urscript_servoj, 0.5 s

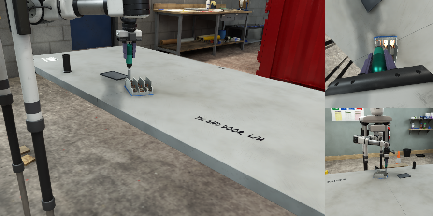R joints 61 95 -92 122 -87 86 -14, 646 0 917, -1 -1 -100, 97 -25 -1, 30. Torso joints 657. Base. Camera -193 -1081 1210, 65 65 -38, 72 -70 4
servoj([1.0627, 1.6605, -1.6128, 2.1339, -1.5102, 1.4972, -0.2475])
rq_move(185)
set_torso([0.657])
set_base([0.000, 0.000, 0.0000])

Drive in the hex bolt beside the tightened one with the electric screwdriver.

servoj([1.0655, 1.6988, -1.5466, 2.1229, -1.4434, 1.5303, -0.2582])
rq_move(254)
